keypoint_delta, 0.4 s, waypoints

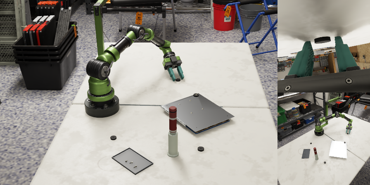R 175 1001 2038, 28 58 -77, 94 0 35, 40. Camera 1019, -2 47 88, 100 4 0

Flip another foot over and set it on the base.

R501500501505500502494500498
